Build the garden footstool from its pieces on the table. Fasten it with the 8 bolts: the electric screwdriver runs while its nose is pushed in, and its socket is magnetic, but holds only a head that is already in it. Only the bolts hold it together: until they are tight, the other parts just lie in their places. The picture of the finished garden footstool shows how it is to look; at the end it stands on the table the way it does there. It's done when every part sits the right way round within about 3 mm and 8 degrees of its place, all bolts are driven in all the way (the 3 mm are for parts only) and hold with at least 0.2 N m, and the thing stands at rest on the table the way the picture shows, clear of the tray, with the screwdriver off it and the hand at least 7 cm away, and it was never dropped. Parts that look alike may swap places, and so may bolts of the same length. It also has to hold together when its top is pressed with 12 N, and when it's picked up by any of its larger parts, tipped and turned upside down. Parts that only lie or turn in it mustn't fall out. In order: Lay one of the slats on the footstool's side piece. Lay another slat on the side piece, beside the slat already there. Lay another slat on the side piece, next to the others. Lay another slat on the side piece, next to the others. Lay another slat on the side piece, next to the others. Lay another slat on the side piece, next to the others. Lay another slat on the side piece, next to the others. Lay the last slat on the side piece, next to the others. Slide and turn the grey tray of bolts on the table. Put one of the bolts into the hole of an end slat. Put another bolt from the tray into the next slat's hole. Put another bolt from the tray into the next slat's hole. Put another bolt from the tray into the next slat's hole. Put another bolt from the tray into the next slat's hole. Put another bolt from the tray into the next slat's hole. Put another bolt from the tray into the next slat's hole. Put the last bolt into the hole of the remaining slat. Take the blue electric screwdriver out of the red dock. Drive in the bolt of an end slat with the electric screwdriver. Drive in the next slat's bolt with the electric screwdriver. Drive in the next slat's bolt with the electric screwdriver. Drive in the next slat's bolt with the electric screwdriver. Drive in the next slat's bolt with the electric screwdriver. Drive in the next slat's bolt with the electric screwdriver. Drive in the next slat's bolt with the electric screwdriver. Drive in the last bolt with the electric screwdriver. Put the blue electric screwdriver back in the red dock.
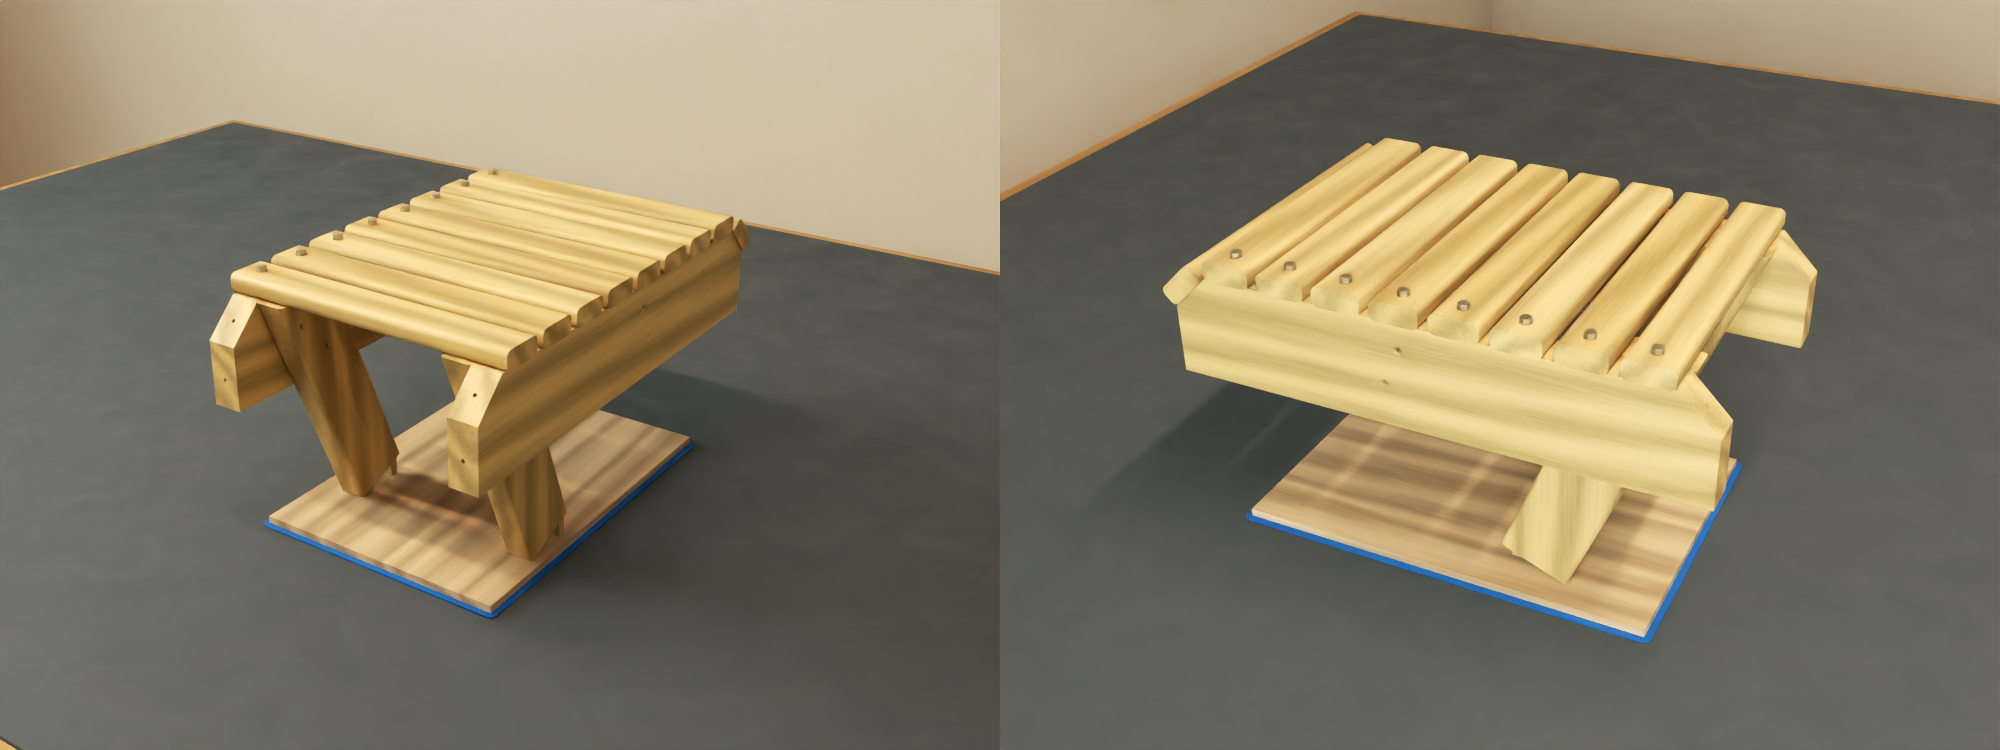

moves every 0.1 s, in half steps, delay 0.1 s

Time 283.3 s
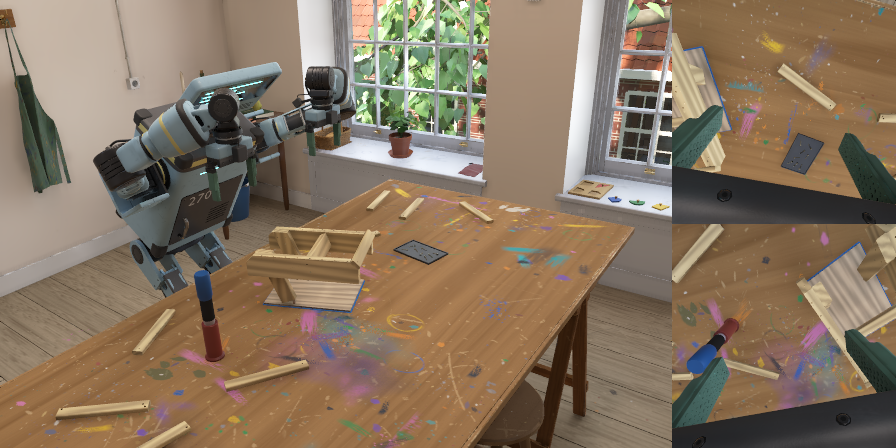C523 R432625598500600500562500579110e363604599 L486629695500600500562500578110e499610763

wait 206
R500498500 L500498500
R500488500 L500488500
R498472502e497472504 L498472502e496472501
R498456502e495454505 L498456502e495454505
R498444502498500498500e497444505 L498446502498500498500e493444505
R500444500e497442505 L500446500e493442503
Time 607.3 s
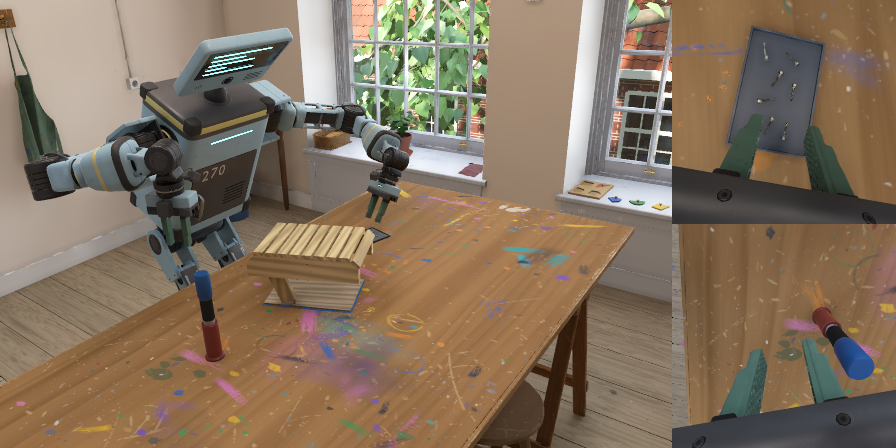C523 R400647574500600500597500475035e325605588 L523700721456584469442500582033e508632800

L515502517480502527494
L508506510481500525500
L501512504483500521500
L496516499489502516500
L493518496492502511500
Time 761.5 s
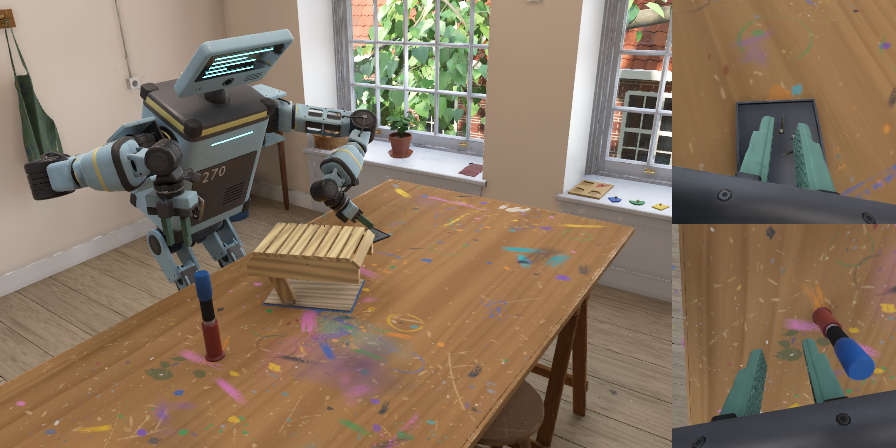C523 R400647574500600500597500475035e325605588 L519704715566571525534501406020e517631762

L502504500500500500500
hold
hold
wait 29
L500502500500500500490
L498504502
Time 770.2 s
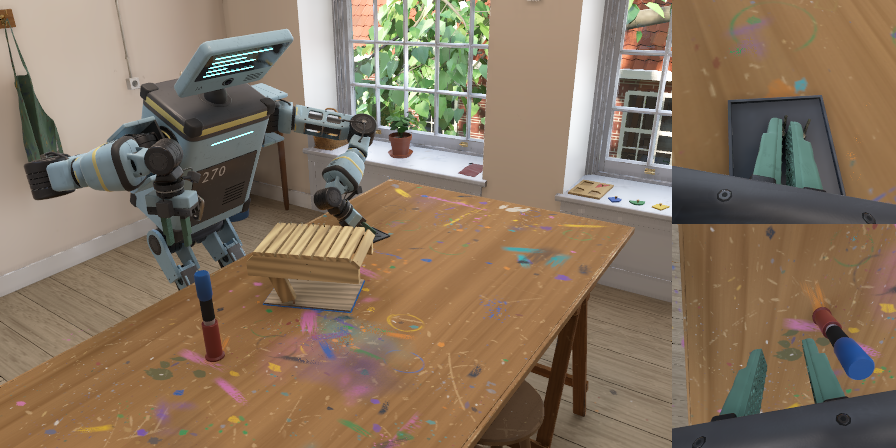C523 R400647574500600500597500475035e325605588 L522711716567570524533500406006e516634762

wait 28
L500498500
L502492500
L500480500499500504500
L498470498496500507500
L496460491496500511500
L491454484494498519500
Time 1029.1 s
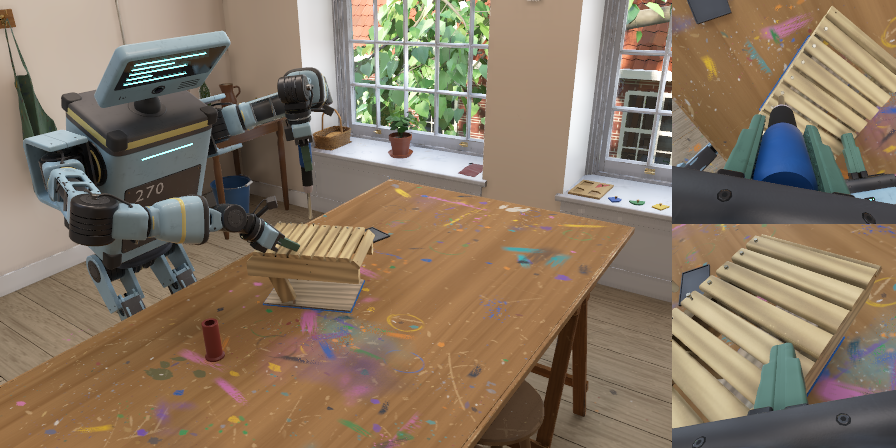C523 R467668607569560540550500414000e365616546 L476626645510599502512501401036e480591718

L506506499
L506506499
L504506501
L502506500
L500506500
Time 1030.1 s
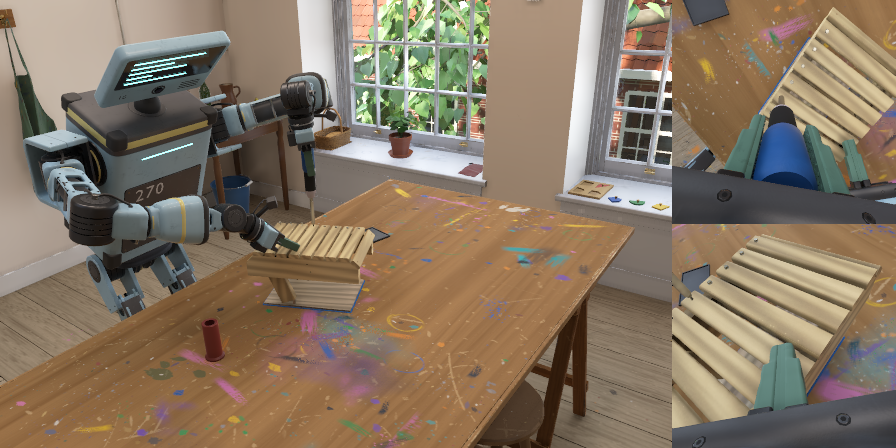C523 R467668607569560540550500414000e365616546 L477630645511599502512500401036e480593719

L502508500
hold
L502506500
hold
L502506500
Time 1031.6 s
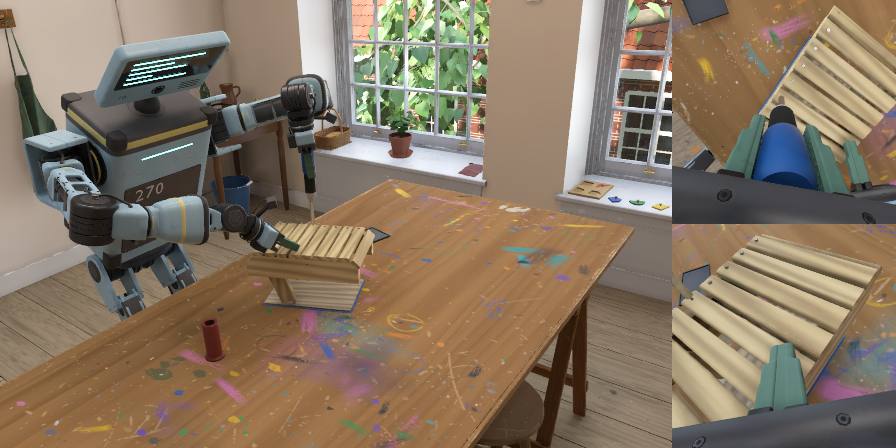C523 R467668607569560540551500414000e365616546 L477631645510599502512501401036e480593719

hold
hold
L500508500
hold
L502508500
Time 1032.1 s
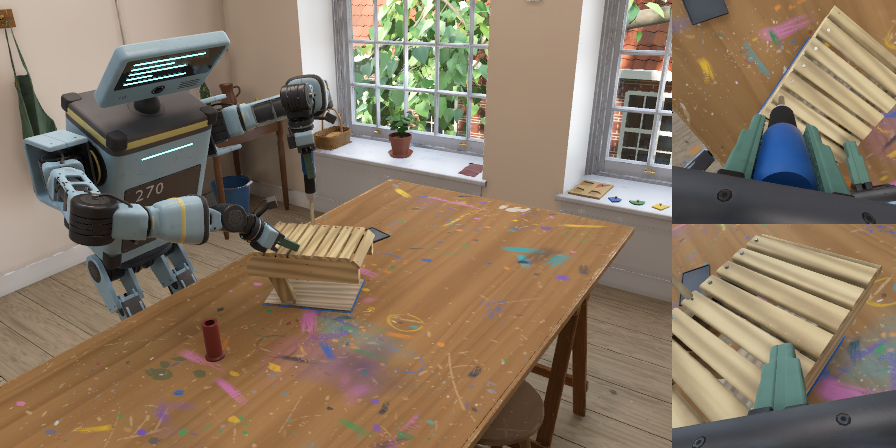C523 R467668607569560540551500414000e365616546 L477631645511599502512500401036e480593719

hold
L502508500
hold
L500508500
hold
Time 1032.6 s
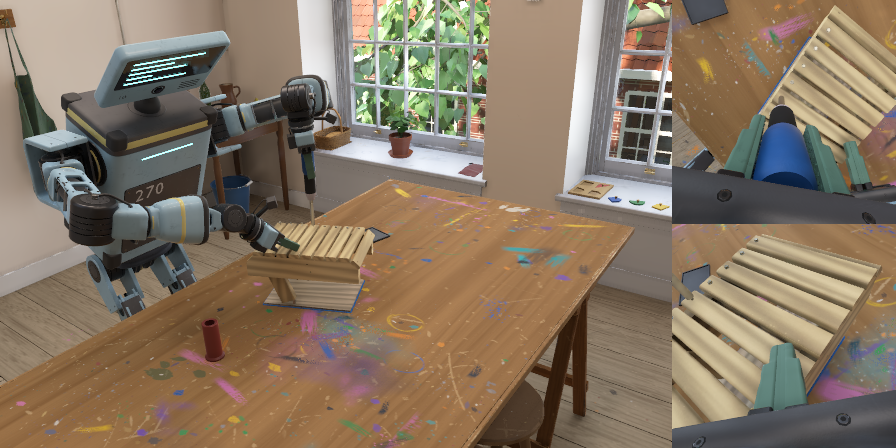C523 R467668607569560540551500414000e365616546 L477632645510599501512500401036e480594719

hold
hold
hold
L500508500
hold
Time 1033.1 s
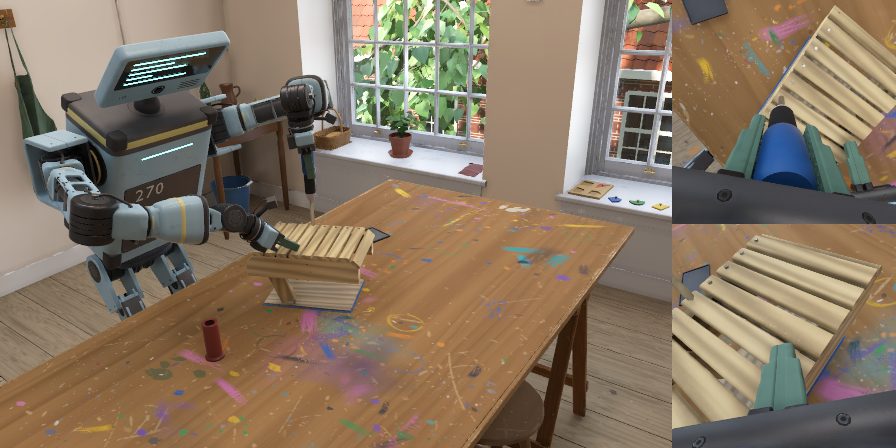C523 R467668607569560540551500414000e365616546 L477632645510599501512500401036e480594719

L502510500
hold
hold
hold
hold
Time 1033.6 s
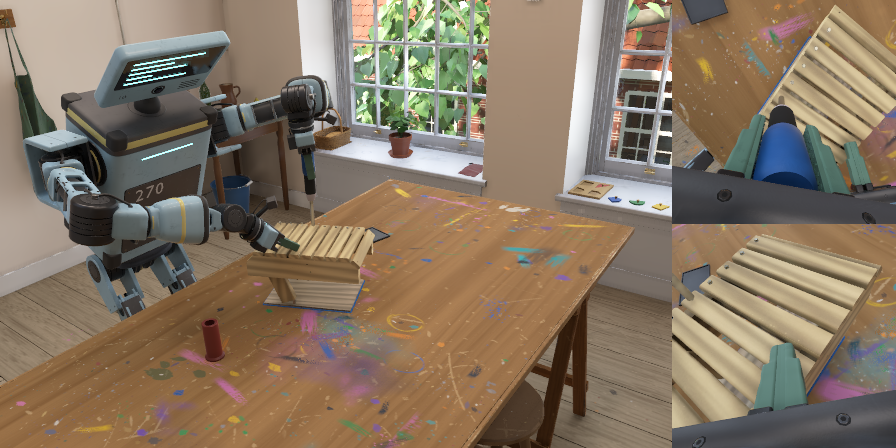C523 R467668607569560540551500414000e365616546 L477632645510599501512500401036e481594719

hold
L502510500
hold
hold
hold
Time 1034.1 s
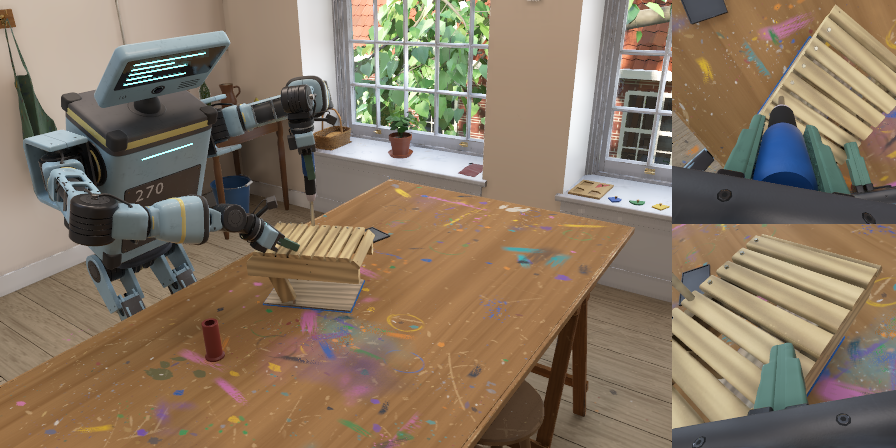C523 R467668607569560540551500414000e365616546 L477632645510599501512500401036e481594719

L500510500
hold
hold
hold
hold
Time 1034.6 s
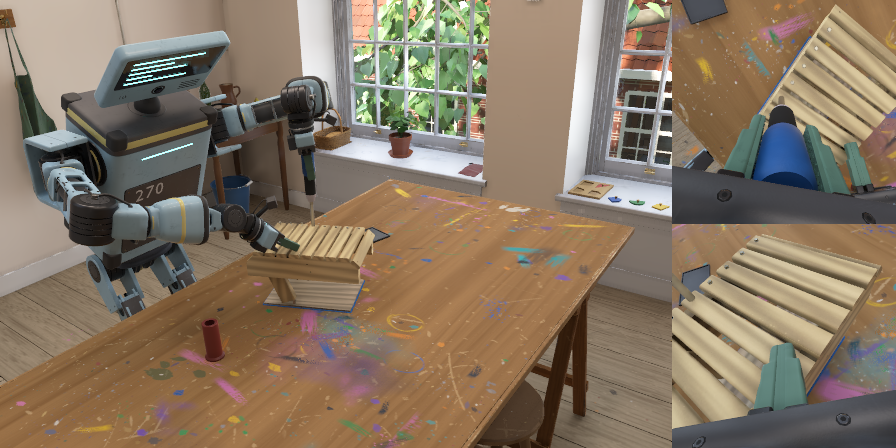C523 R467668607569560540551500414000e365616546 L477633645510599501512500401036e481594719

L500510500
hold
hold
hold
hold
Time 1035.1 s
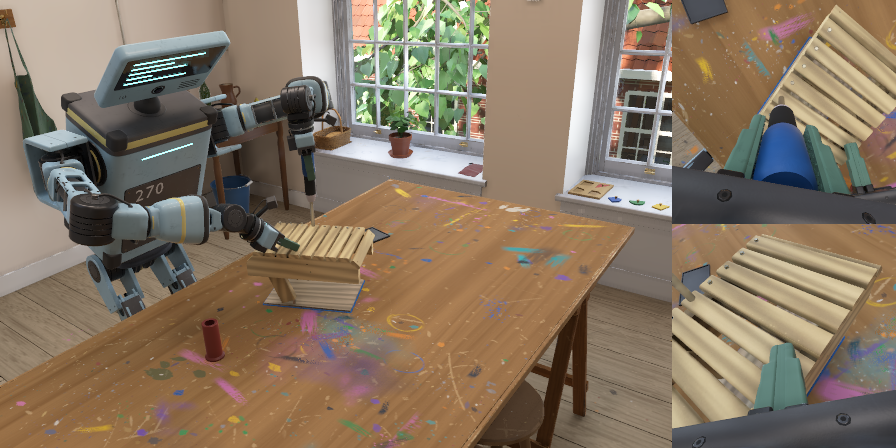C523 R467668607569560540551500414000e365616546 L477633645511599501512500401036e481594719

hold
hold
hold
hold
L500510500
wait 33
L500506500
L500502500
R500502498 L500492500
R500498498 L500480500
R496492499 L493472503
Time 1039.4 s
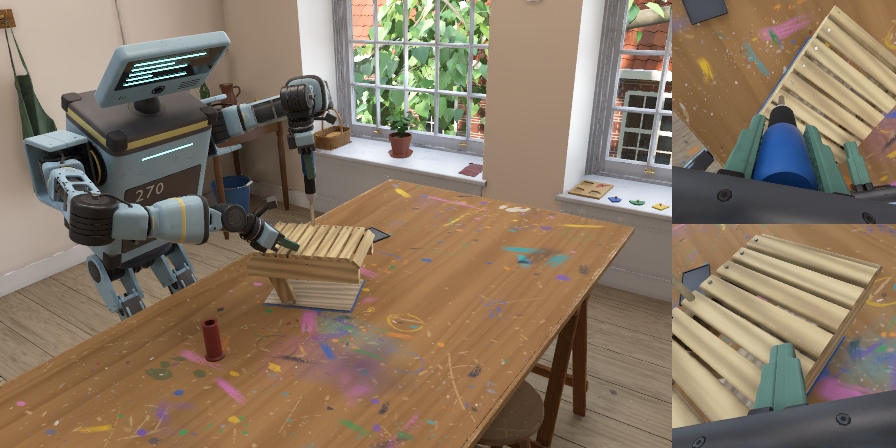C523 R467668606569561540550500414000e365616545 L477631645510599502512500401036e480594719

R489486504 L483466503
R476488507 L469474504
R465496511 L458486508e496484501
R465504511 L462492507
R476510507 L473496505e495484503
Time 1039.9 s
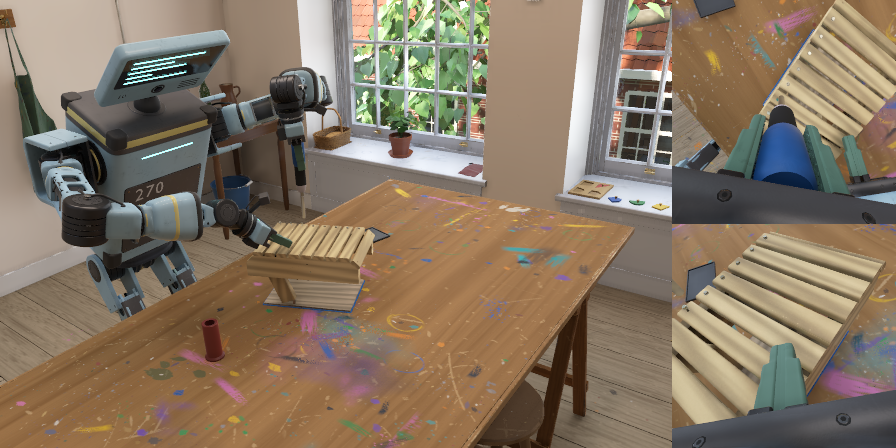C523 R460666609569560540550499414000e361616543 L469625646511599501512500401036e479589719

R487518504 L485502503
R496512501 L496496501
R498512502
hold
R498508498
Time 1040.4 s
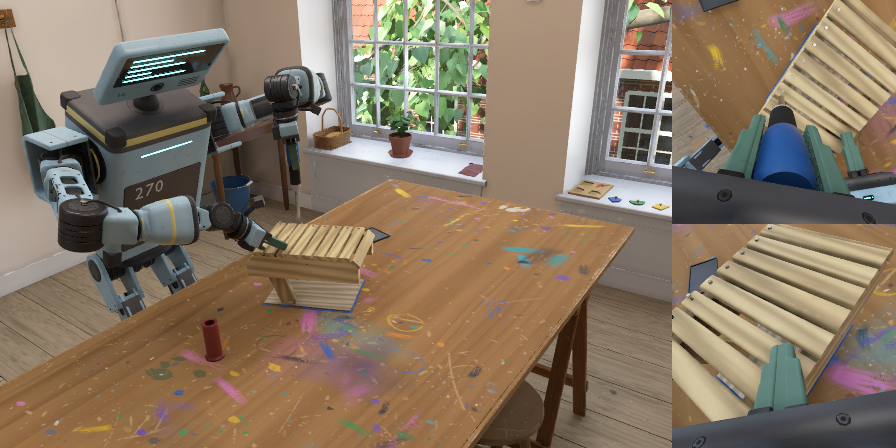C523 R458668609569560540550500414000e359618543 L466625647510599502512500401036e479588719

hold
hold
R500508500
hold
hold
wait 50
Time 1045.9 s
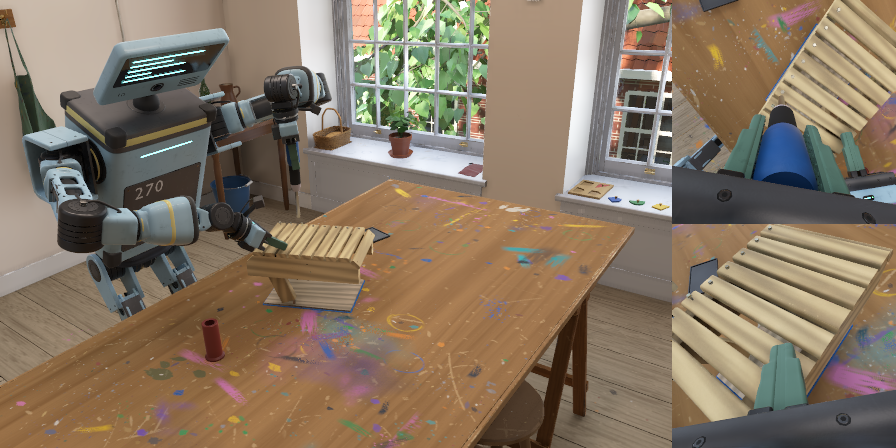C523 R458668609569560540551500414000e359618543 L467625647510599502512500401036e479588719

hold
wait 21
L502502498
L504504499
L506506499
L508506500
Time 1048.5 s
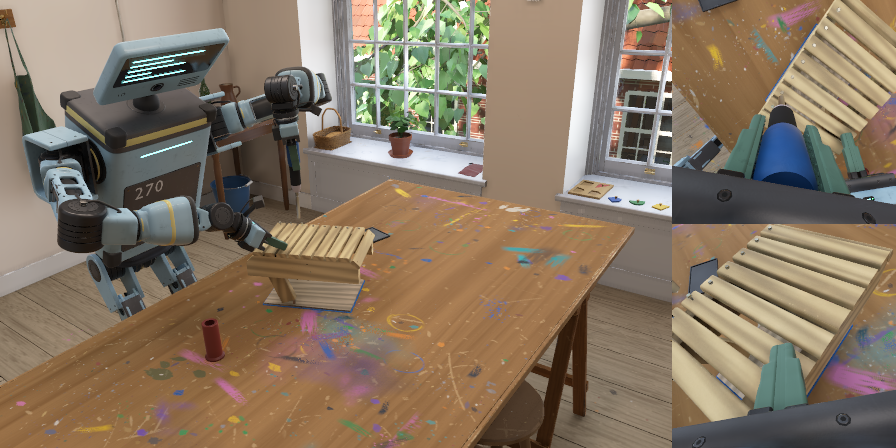C523 R458668609569560540551500414000e359618543 L467626647510599502512500401036e479589719

L506506501
L506508501
L504508501
L502508498
L500506498
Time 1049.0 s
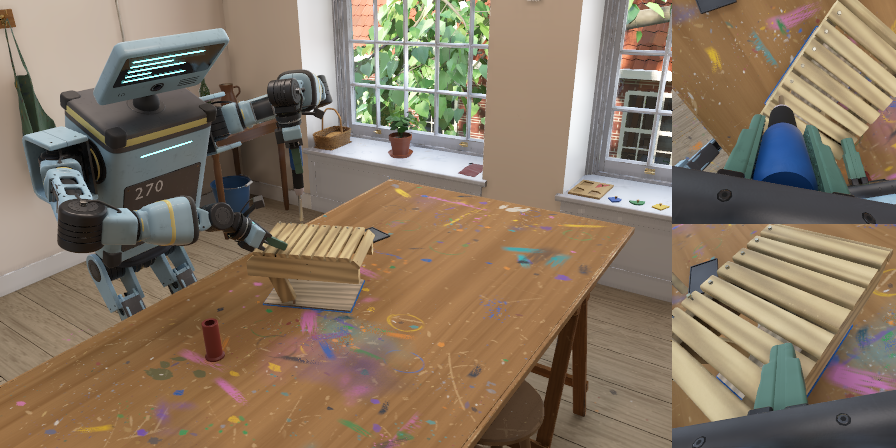C523 R458668609569560540551500414000e359618543 L469629647510599502512500401036e480590720

L500506500
L500506502
L500504502
L500506500
L500506500
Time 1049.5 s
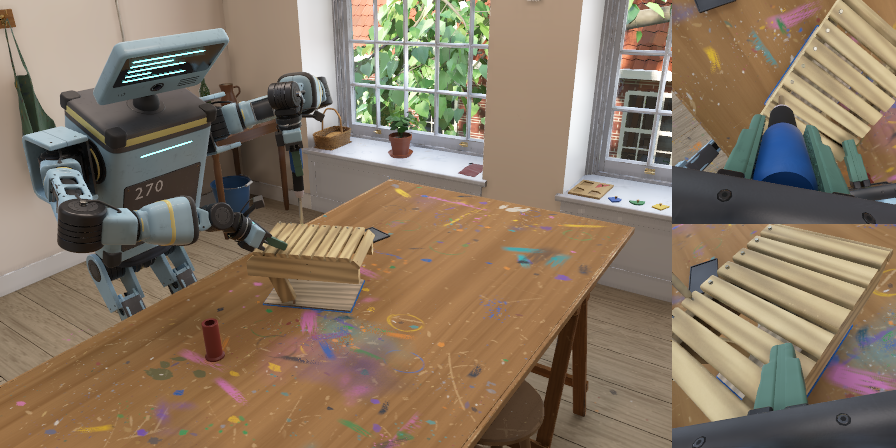C523 R458668609569560540551500414000e359618543 L468630647510599501512500401036e480591720

L500504500
L500506500
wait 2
L500506500
hold
L502506500
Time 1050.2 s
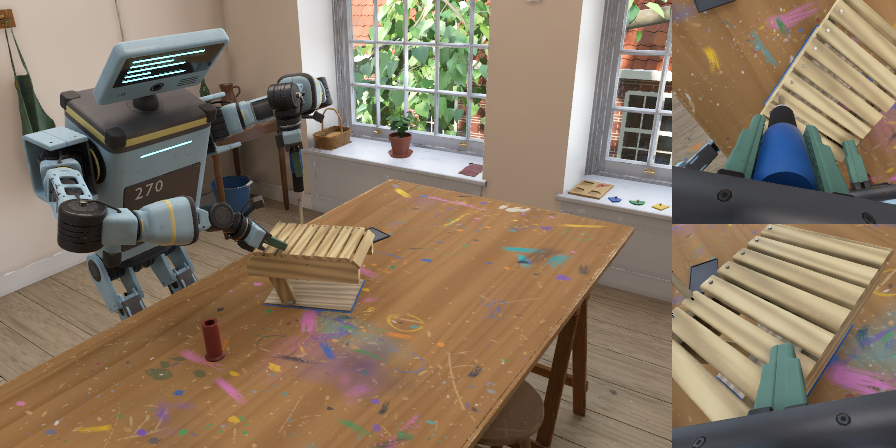C523 R458668609569560540551500414000e359618543 L468631647511599501512500401036e480591720

L502508500
hold
L502508498
hold
hold
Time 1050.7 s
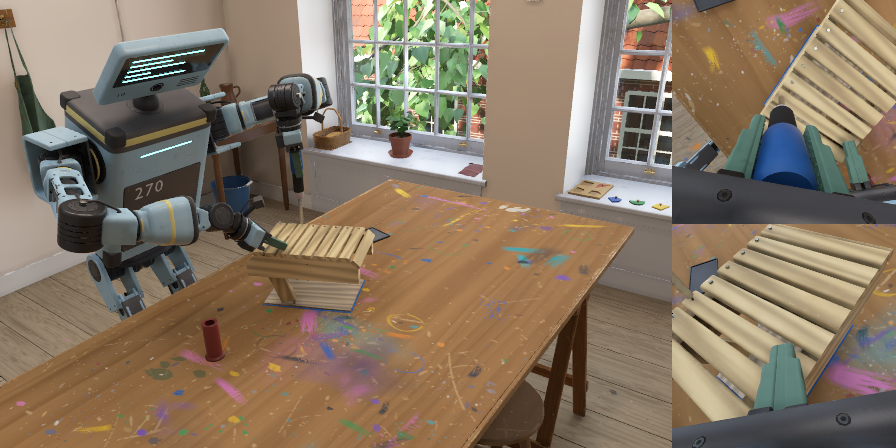C523 R458668609569560540551500414000e359618543 L469631647510599502512500401036e480592720

hold
L500508500
hold
hold
hold
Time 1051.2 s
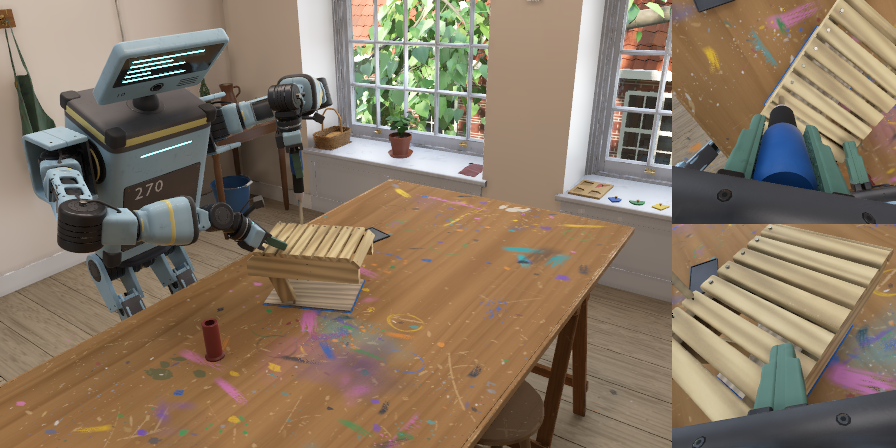C523 R458668609569560540551500414000e359618543 L468631647510599502512500401036e480592720

hold
L502508500
hold
hold
L500508498
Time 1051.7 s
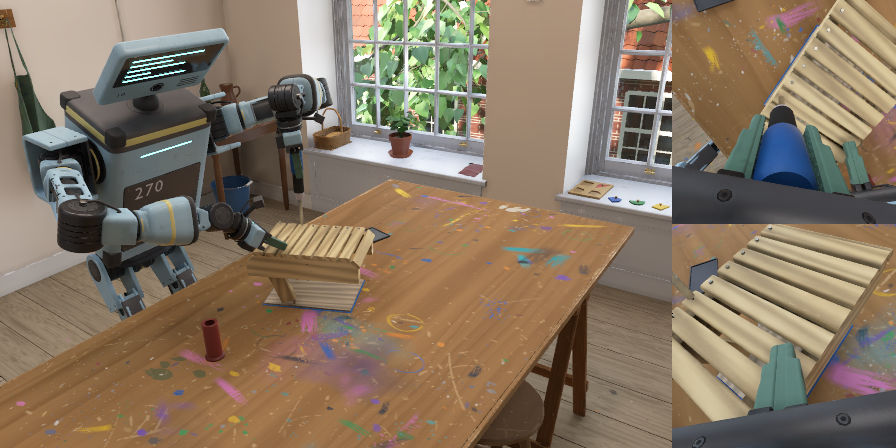C523 R458668609569560540551500414000e359618543 L468632647510599501512500401036e480592720

hold
L500508500
hold
L502508500
hold
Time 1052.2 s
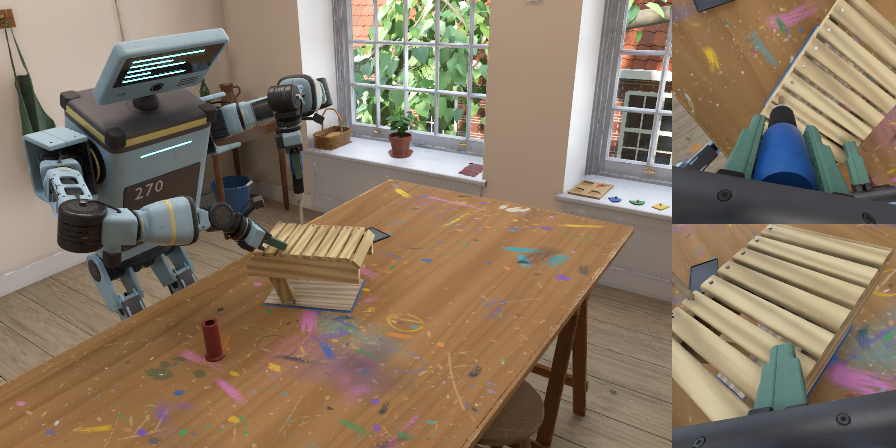C523 R458668609569560540551500414000e359618543 L468632647510599501512500401036e480592720

hold
hold
L502508500
L502510500
hold
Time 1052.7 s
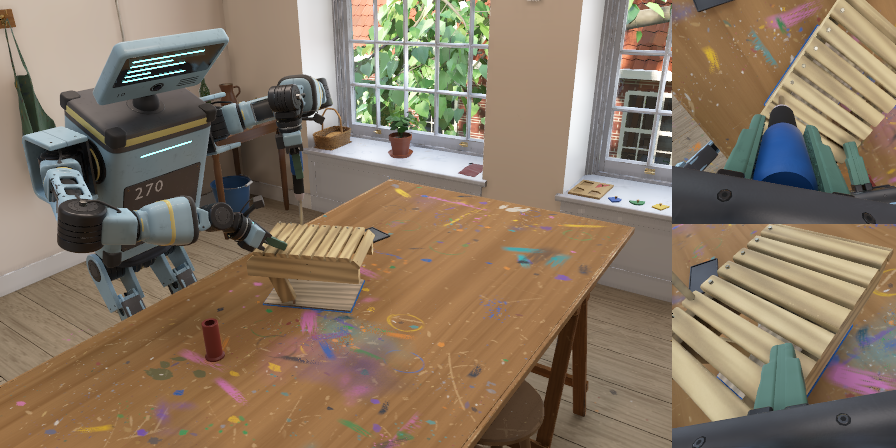C523 R458668609569560540551500414000e359618543 L469632647510599501512500401036e480592720

hold
hold
hold
hold
hold
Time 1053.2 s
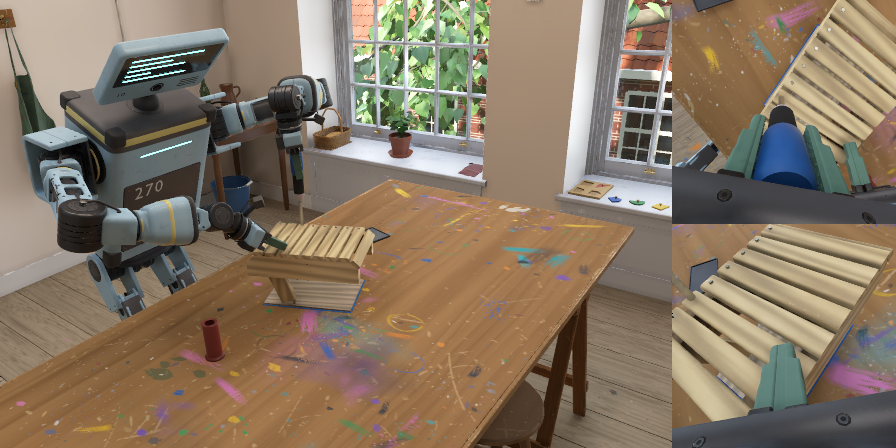C523 R458668609569560540551500414000e359618543 L469632647510599501512500401036e480592720

hold
L500508498
hold
hold
L502508500
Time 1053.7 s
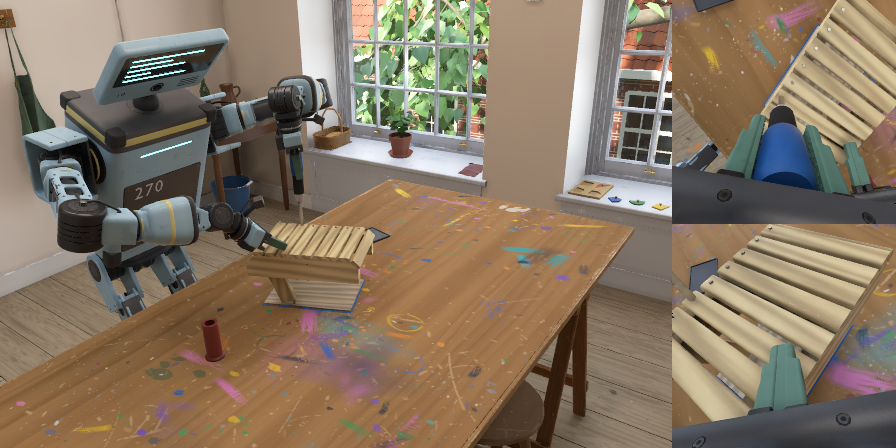C523 R458668609569560540551500414000e359618543 L468632647510599502512501401036e480592720

hold
hold
hold
L500508500
hold
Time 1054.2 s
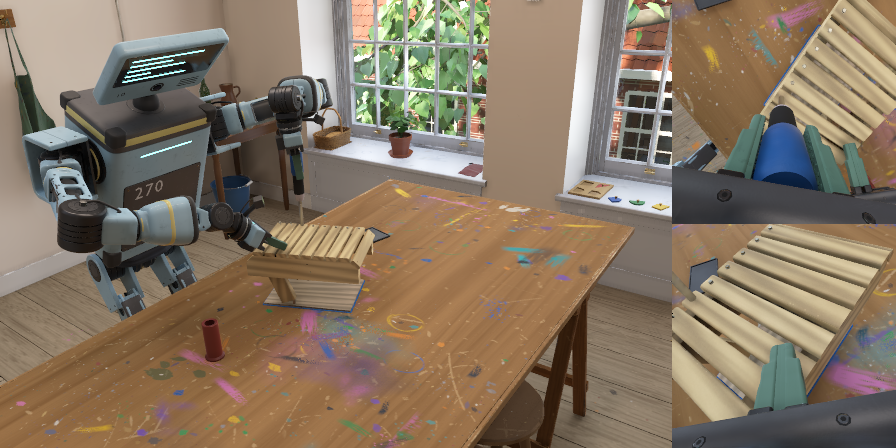C523 R458668609569560540551500414000e359618543 L468633647510599502512500401036e480592720

hold
L502510500
hold
hold
hold
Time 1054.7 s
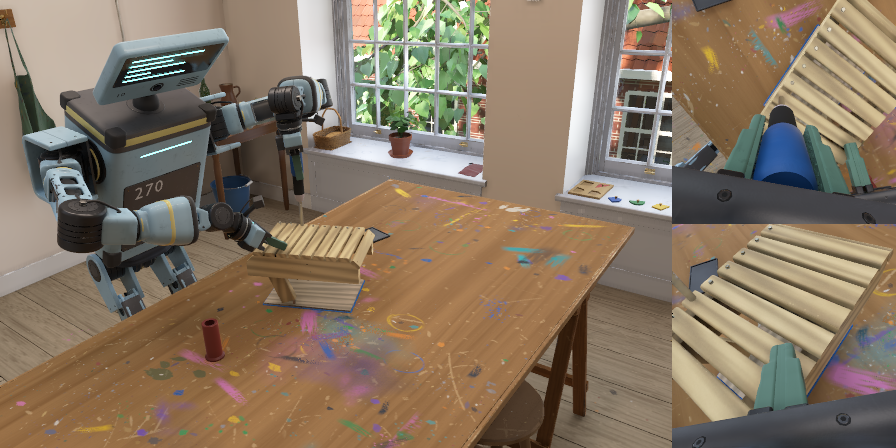C523 R458668609569560540551500414000e359618543 L468633647510599501512500401036e480593720

hold
hold
L502510500
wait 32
L502506500
L502500500
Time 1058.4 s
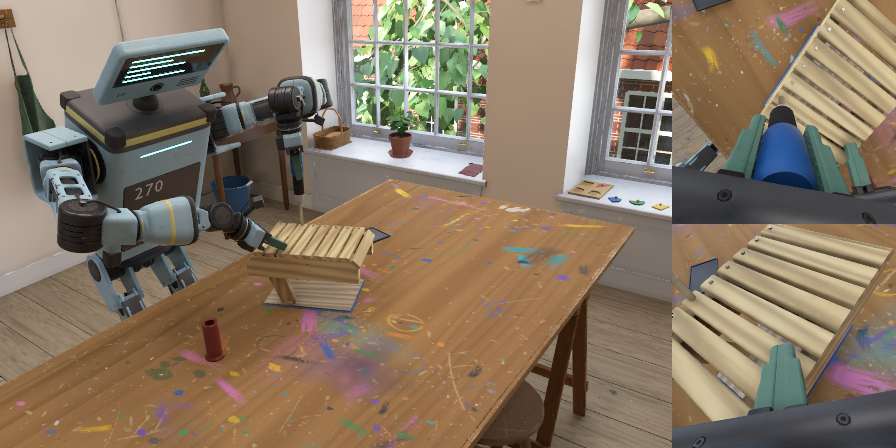C523 R458668609569560540551500414000e359618543 L469633647510599501512500401036e480593720

R500502500 L500490500
R500496500 L498480502
R496492501 L491470502
R487486504 L479466504
R472490507 L467476503
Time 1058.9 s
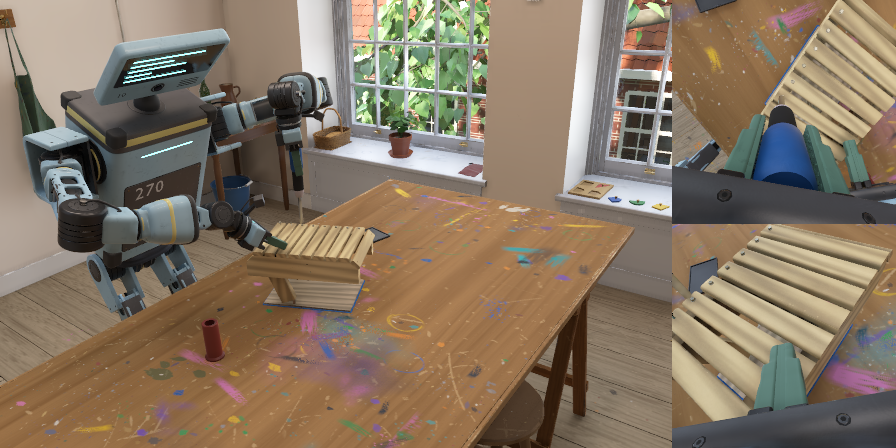C523 R458667609569561540550500414000e359617542 L467628647510599502512500401036e480590720

R462498509 L458486504e497482495
R468506508 L462494505
R479508504 L474496505
R489514504 L487500504
R498510502
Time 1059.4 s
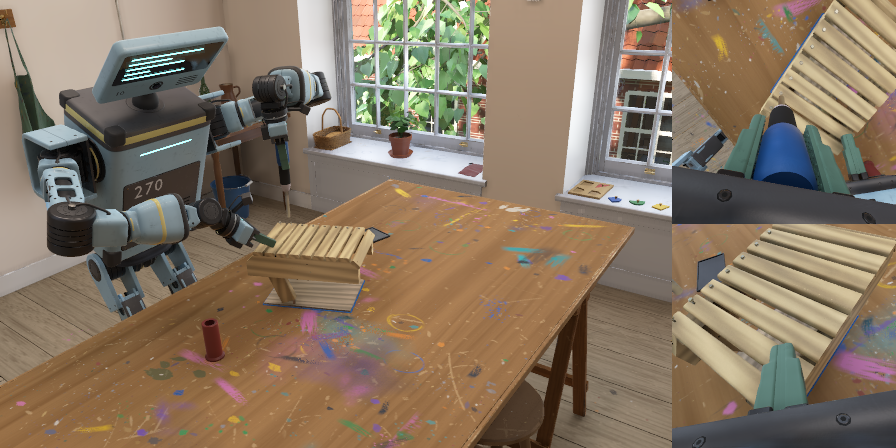C523 R450668611569561540550500414000e354620541 L458625649510599502512500401036e479587719

R502508500
R500506500
L500500500
R500504500
hold
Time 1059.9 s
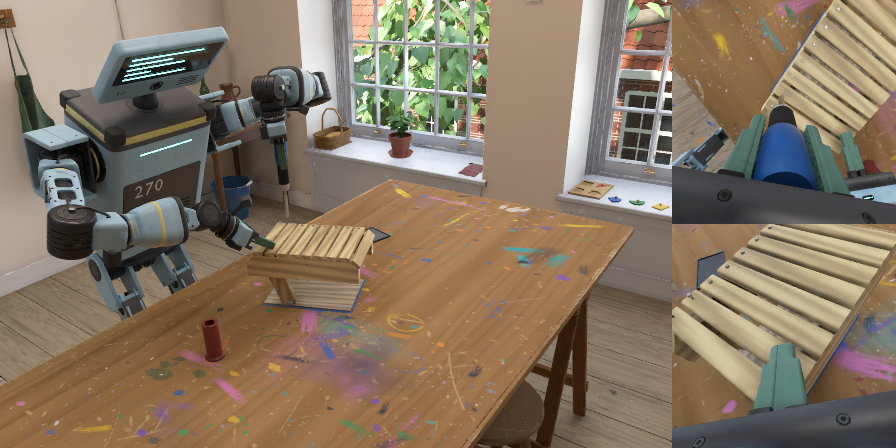C523 R450668611569560540551500414000e354621541 L458625649510599502512500401036e479587719

hold
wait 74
L504502501
L506506501
L506506501
L506506501
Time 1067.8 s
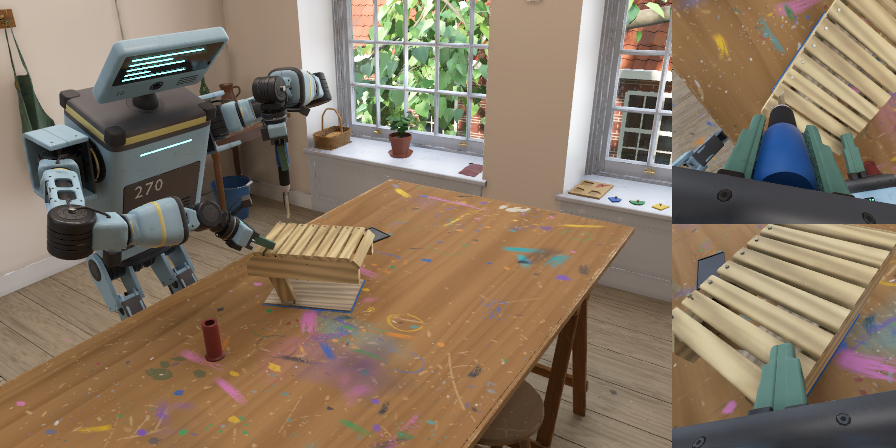C523 R450668611569560540551500414000e354621541 L459626649510599502512501401036e479588719

L506506501
L504506501
L502506500
L500506498
L500506498
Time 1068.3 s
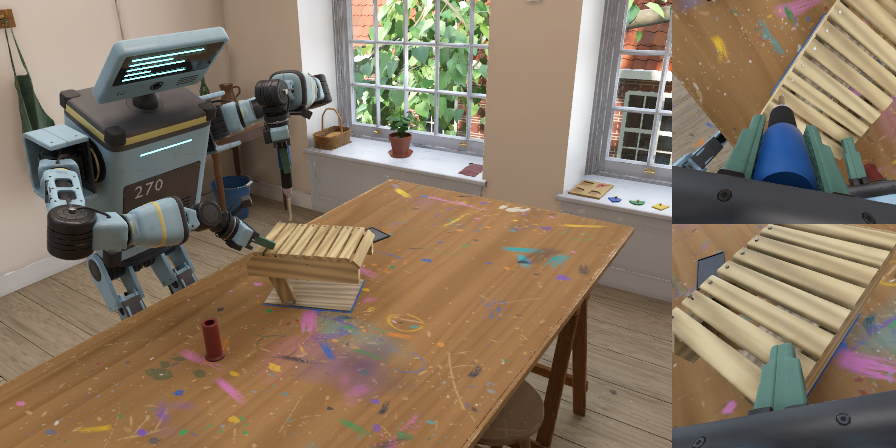C523 R450668611569560540551500414000e354621541 L460629649510599502512501401036e479590720

L500506500
L500506500
L500504500
L500508500
hold
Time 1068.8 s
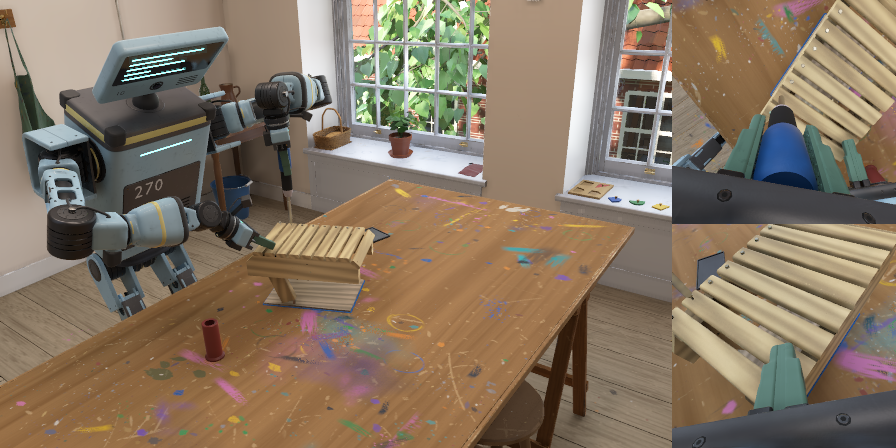C523 R450668611569560540551500414000e354621541 L460630649511599502512500401036e480590720

L502508500
hold
L500504500
L500506500
hold
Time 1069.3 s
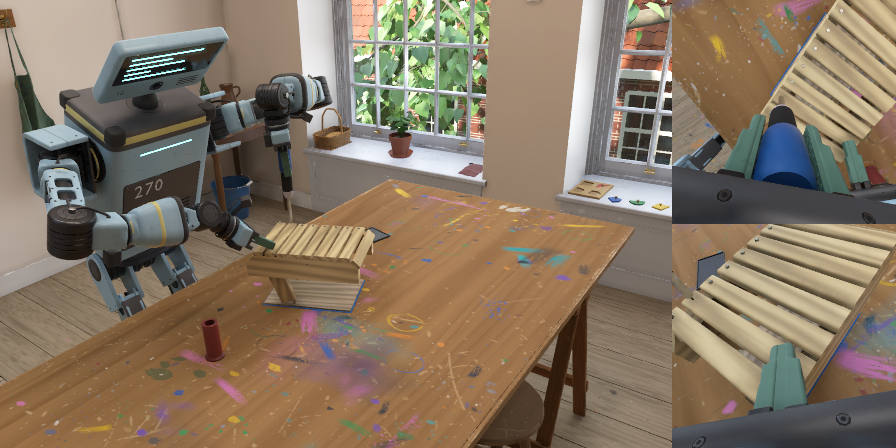C523 R450668611569560540551500414000e354621541 L460631649510599502512500401036e480591720

hold
L500506500
hold
L500508500
hold
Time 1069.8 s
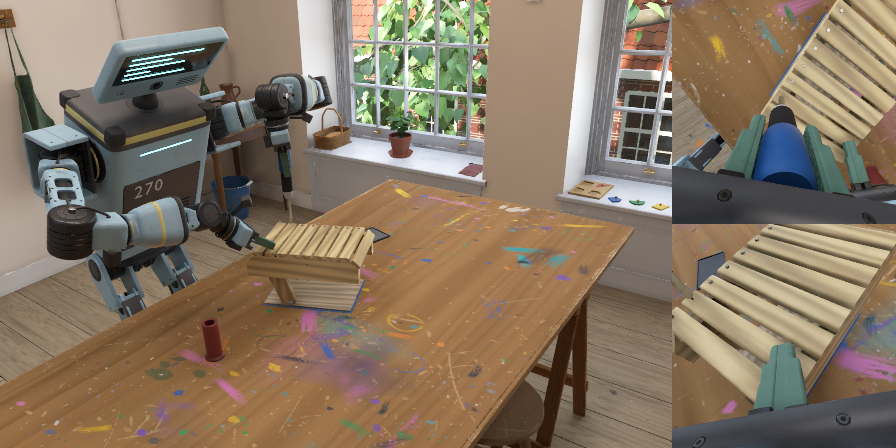C523 R450668611569560540551500414000e354621541 L460631649510599502512500401036e480591720

hold
L502508500
hold
hold
hold
